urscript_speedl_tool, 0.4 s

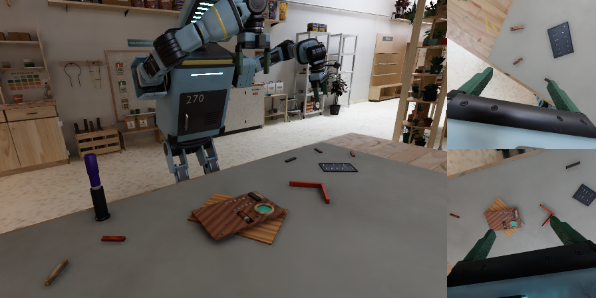R 106 19 928, 0 100 0, 83 0 55, 110. L 485 156 1273, 23 97 6, -60 19 -77, 110. Base. Camera 472, -1 31 95, 100 3 0

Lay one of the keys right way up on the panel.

speedl(in_tool([0.000, 0.000, 0.000, 0.00, 0.00, 0.00]), a=5) # right
rq_move(0) # right
speedl(in_tool([-0.013, -0.118, 0.177, 0.29, 0.26, -0.50]), a=5) # left
rq_move(0) # left
set_base([0.000, 0.000, 0.000])
